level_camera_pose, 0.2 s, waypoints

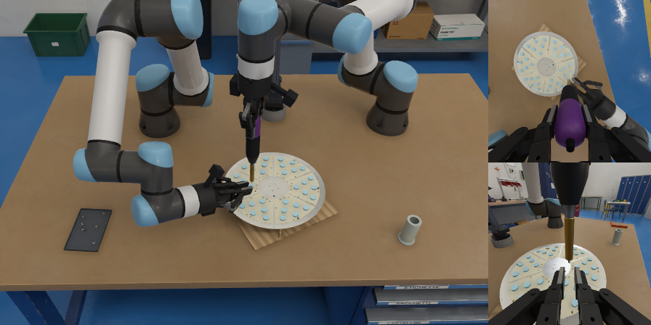R -1 869 777, 83 27 50, 52 0 -86, 14. L 25 659 793, -1 100 0, -35 -1 -94, 35. Camera 1034, 0 70 71, 100 0 0
R500717444583527550552500414014 L506665448499600500465499406035

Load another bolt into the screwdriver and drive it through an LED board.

R483723442578537550554500416014 L506671446499600500464500407025
